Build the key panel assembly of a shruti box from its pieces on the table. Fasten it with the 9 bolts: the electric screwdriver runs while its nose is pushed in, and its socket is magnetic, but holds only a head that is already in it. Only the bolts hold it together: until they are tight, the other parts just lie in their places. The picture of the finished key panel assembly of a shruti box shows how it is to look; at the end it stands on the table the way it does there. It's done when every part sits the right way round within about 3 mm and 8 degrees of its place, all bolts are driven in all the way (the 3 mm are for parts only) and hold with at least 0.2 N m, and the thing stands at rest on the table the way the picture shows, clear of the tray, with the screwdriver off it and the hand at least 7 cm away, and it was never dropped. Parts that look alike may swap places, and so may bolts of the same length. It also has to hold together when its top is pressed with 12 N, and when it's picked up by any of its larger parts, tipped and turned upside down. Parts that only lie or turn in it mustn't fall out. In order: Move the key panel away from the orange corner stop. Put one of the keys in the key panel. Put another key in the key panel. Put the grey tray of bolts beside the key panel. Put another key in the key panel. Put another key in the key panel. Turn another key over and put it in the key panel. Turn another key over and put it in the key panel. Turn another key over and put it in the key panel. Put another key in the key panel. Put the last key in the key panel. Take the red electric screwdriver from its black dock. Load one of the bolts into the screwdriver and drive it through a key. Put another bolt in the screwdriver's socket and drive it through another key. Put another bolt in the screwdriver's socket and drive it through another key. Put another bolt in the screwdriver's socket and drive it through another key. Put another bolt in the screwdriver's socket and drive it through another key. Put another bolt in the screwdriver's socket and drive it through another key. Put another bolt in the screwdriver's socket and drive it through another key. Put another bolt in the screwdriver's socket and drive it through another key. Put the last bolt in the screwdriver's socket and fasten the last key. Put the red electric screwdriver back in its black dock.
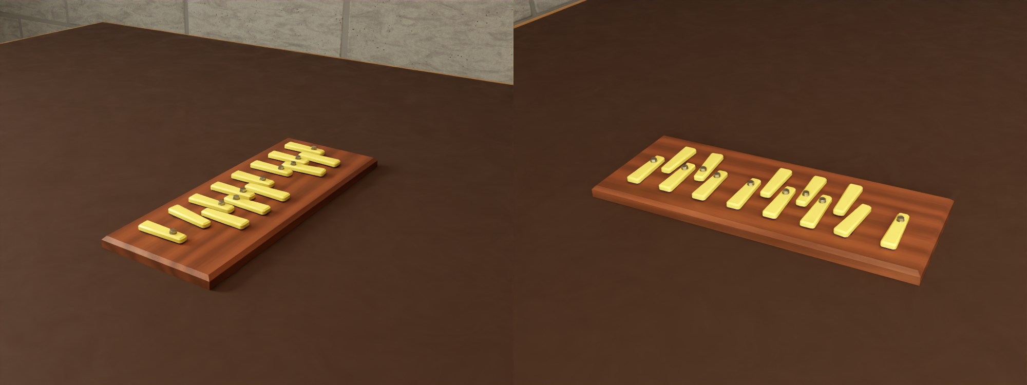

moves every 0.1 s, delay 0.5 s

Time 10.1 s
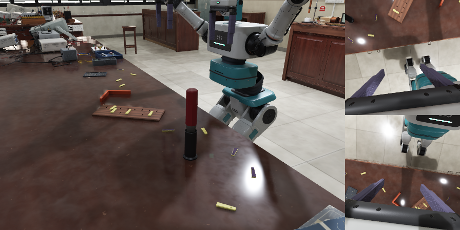C524 R489538623500600500544500410128e500504688 L555547560500600500456500590128e623495533

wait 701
R500498500 L500498500
R500493500e500493500 L500493500e500493500
R500485500e500484500 L500485500e500484500
R500478500e499477501 L500478500e500476500
R500473500e499473501 L500473500e500472499
R500470500e499469501 L500470500e500469499
R500470500e498467501 L500470500e500466498
R500471500e496467502 L500471500e500465496
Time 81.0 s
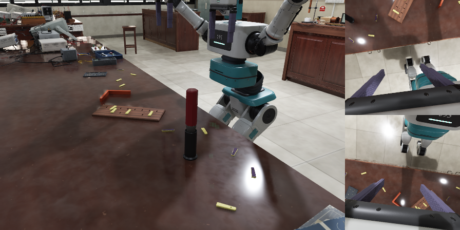C524 R489536623500600500544500410128e501503688 L555545560500600500456500590128e623494534

R500474499e494470502 L500475500e500467495
R500480499e492474503 L500480500e501471494
R500488500e492481504 L500488500e501478493
L500495500e500487494
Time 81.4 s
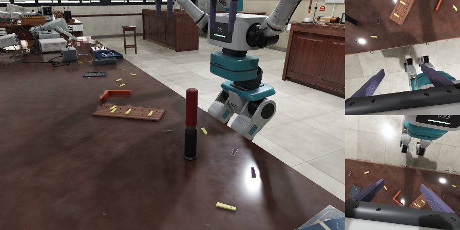C524 R489523623500600500544500410128e502492688 L555532560500600500456500590128e623484534

hold
R500500500
hold
hold
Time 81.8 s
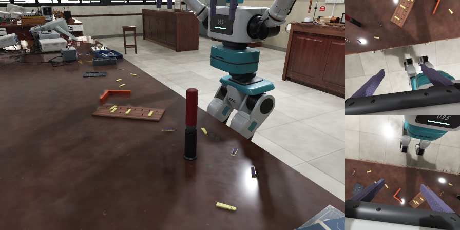C524 R489513623500600500544500410128e502482688 L555522560500600500456500590128e623473535

hold
hold
L500500500
hold
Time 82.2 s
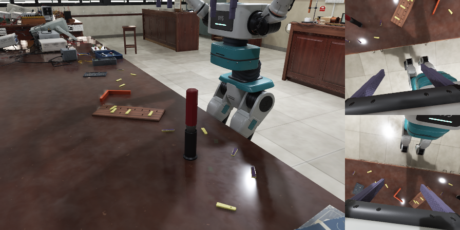C524 R489513623500600500544500410128e501479689 L555521560500600500456500590128e623470533

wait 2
L501499497500498500500
L502499494500496501500
L503499491500495502500
L504498488500493502500e512502500
L505498484500490502500
L506498482500488503500e517504500
L508498479500487504500e520506501
